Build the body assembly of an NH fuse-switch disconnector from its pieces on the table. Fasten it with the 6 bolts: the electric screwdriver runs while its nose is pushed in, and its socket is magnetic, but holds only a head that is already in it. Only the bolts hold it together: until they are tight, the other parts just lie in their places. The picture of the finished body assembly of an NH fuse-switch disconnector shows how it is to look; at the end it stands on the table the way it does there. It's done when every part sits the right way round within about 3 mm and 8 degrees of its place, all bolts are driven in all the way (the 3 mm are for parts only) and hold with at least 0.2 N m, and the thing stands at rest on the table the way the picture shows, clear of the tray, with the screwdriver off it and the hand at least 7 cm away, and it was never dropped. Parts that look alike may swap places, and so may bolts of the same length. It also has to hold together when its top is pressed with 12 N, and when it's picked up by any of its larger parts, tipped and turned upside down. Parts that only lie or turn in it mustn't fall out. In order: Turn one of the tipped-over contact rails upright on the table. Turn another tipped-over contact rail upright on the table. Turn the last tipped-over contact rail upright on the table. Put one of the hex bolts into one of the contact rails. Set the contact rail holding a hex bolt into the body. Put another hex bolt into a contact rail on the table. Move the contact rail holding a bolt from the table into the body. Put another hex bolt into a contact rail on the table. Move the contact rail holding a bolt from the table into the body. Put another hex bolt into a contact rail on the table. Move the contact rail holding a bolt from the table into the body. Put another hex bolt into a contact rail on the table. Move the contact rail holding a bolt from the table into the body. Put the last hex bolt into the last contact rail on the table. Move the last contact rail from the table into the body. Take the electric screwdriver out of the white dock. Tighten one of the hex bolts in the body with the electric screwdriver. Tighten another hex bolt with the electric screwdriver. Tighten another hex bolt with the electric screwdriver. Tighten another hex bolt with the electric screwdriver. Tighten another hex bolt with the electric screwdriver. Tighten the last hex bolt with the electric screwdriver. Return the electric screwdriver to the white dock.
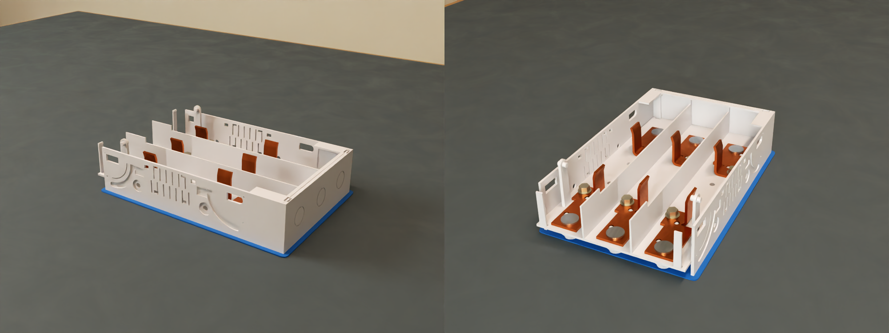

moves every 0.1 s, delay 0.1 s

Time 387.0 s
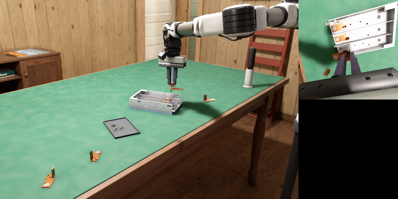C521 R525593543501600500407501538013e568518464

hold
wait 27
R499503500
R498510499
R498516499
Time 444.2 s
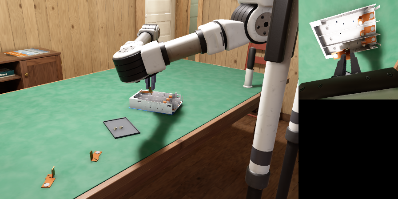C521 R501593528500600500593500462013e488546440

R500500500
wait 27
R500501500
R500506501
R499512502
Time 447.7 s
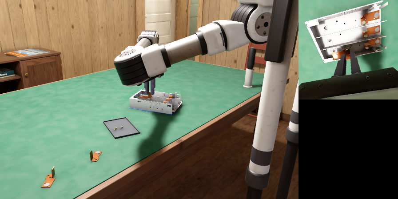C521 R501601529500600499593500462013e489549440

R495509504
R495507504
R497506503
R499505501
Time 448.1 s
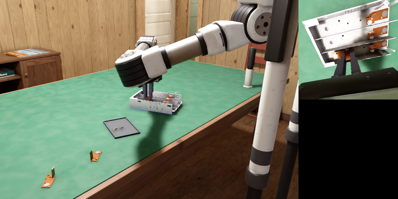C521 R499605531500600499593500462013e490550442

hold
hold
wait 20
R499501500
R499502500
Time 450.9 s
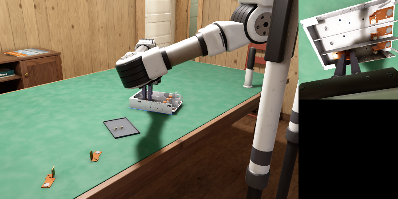C521 R498608531500600500593500462013e490551442

hold
hold
hold
hold
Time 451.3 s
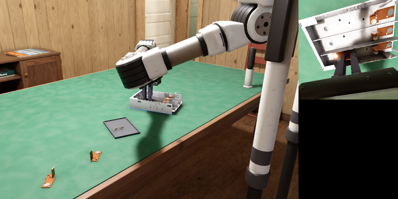C521 R498609531500600500593500463013e490551442

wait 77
R500501500500500500515
R500501500500500500506
hold
hold
R500500500
R500495500e501502500
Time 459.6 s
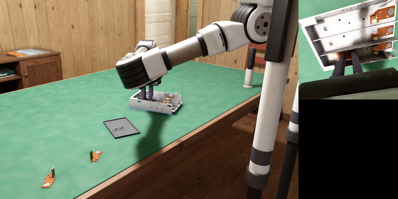C521 R498609531500600500593500463019e490551442

R500490500500500500503
R500484499
R498480496502500500511
R494481488505499499500
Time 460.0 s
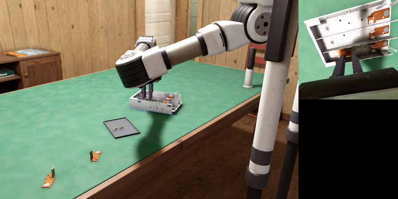C521 R498604531500600500593500462019e490550442

R489486479507499497515
R484493470511500495500
R481498463513500494500e524516439
R480502458514499494500
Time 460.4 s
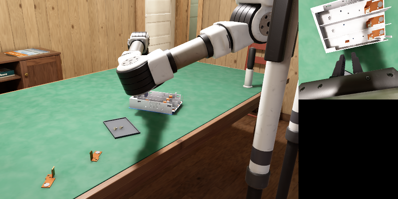C521 R493599521505599513593501463025e493550427

R480504457515499494500
R479504457515500495500
R479502457515500494500
R480502458515499494500e541518466
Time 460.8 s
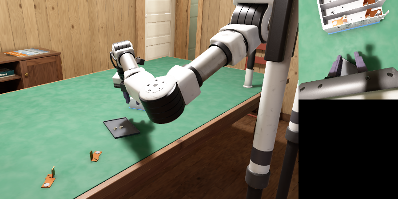C521 R484600502512593535593501464034e508558401

R480503458515499494500
R479506459514500494500
R479509460513500495500
R482513465512499495500
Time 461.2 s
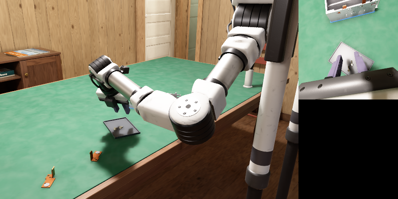C521 R475602484520581555594501465034e525565389

R486515470511499495500e517515499
R490512478508500497500
R493508486504500498500
R496504494
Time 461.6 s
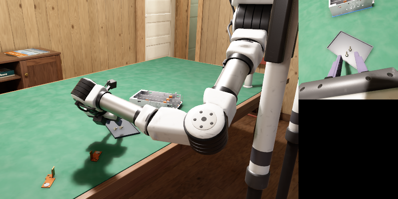C521 R469607472524571566594501466034e532571387

R499501499500500500500
R500500500
hold
hold
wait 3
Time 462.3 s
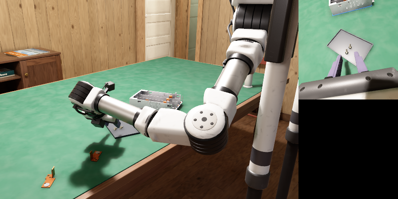C521 R469608472524571566594500466034e533571388

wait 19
R500500500500500500493
hold
hold
R500500500500500500504
R500500500500500500504
R500500500500500500504
hold
hold
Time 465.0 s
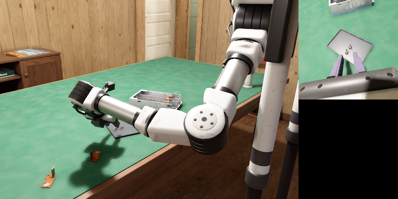C521 R469608472524571566594500466027e533571388

R500500500500500500504
R500500500500500500494
hold
hold
hold
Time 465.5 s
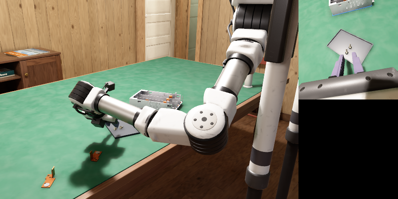C521 R469608472524571566594500466022e533571388

hold
hold
R500502503
R500505506
R501508510
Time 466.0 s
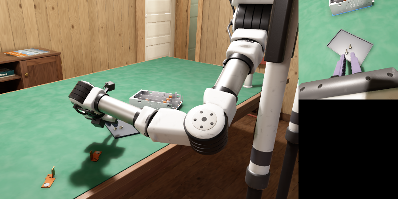C521 R469608472524571566594500466015e532571388

R501511513
R501512512
R502510509
R502506506
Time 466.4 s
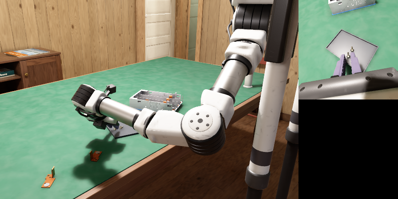C521 R469612477524571566594500466015e531573390

R501504504
hold
hold
R500500500
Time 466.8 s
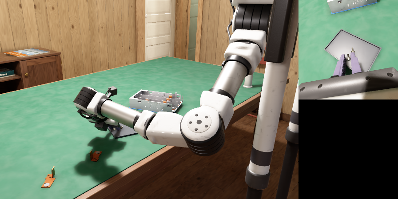C521 R470614479524571566594500466015e531574391

hold
hold
R500500500500500500485
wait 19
R500499500
R500496500
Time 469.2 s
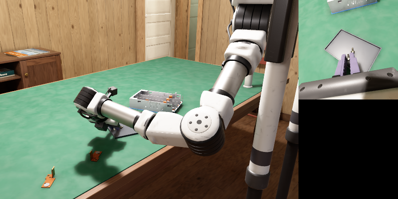C521 R470614479524571566594500466011e531574391

R500491498500501501500
R500485494499503505500
R499482489497506509500
R497483481495511514500
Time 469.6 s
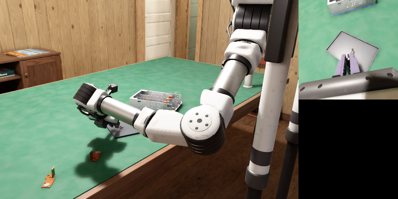C521 R470610477522573565593505463011e531570388

R496486475494515518500
R496490470493517520500
R495495469491519521500
R495499469490520520500e507486487
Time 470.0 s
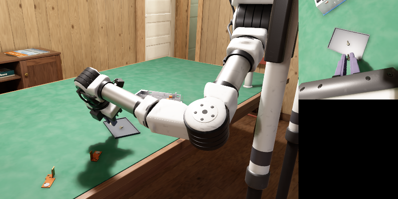C521 R468605467515582555581521445011e532565383

R495501469490520519500
R495502469489521518500
R495501469488521518500
R495501468487522517500
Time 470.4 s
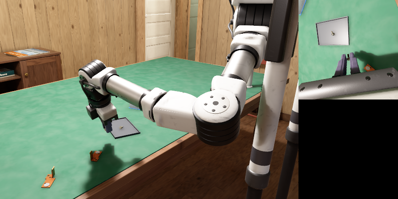C521 R466605454504592539552531420011e535558377

R495501468487522515500
R494501468486522514500
R494501469486522513500e509484489
R495502471486521511500
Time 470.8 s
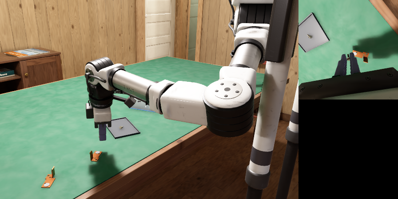C521 R463605440491597521516522404011e539550372

R496503474487518509500
R498503481490513506500
R499502489494508504500
R500501495497504502500
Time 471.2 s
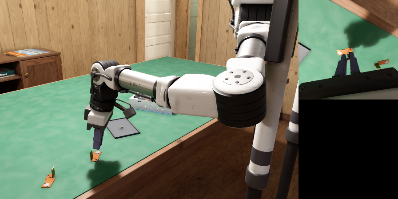C521 R462606429481598506486503401011e542544368

hold
hold
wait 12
R499501500
R499504501
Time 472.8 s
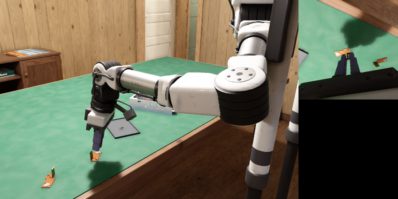C521 R462606428480598505484501401011e543543367

R499508501
R498513501499501500500
R498514501499502500500e499508503
R499511501
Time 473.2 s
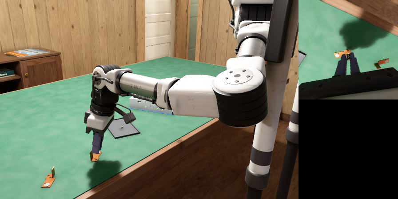C521 R461610428480598504483501401011e542544368

R500507500
hold
hold
hold
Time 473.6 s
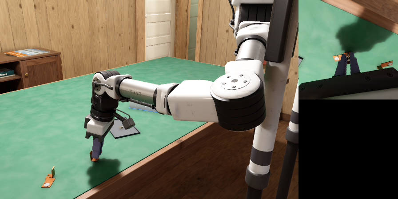C521 R461613429480598504482500402011e542546369

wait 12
R500501500
R500502501
R499503501
R499504500
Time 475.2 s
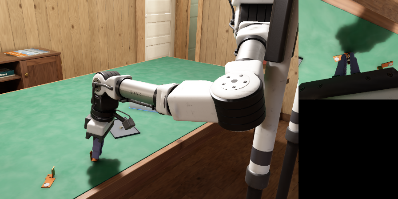C521 R461614429480598504482500402011e542547369

R500504499
R500503500
hold
hold
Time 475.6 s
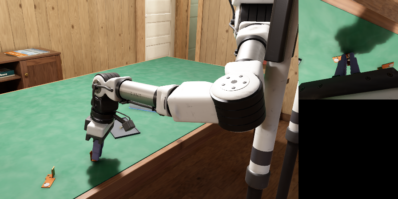C521 R461614428480598504482500402011e542547369

hold
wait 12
Re498492498
Re492476495
Re487465495
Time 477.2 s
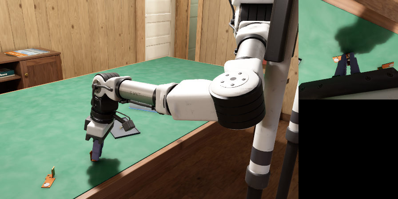C521 R461614429480598504482500402011e541546369

Re486461497
Re485460500
Re484461502
Re484462505
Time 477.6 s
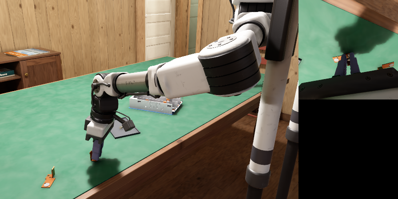C521 R461614429480598504482501402011e536530368

Re484463507
R500502500500501500500e483463510
Re484465512
R500502499500500500500e487470512
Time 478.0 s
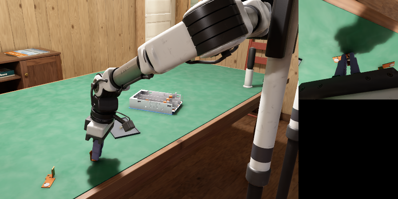C521 R461614429479598505481501402011e529513370

R499502499501500503500
R498502499502500507500
R498502499502500511500
R499503499502500513500
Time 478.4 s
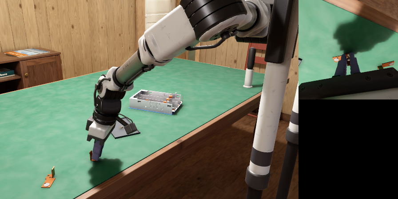C521 R460615429472596507481502402011e527506372

R500502499503500514500
R500502499503500513500
R500502500503500511500
R500502500502500509500e516515493
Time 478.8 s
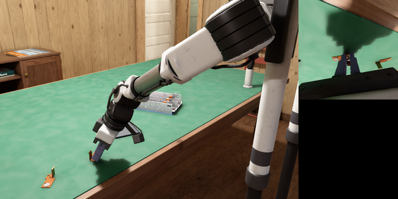C521 R460615429453588511481502402011e538514366

R500501500501500505500
R500501500
hold
hold
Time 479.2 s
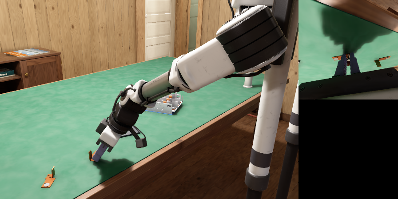C521 R461615428448584512480502402011e542518364

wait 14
R500501500500500500515
R500501500500500500506
hold
hold
hold
hold
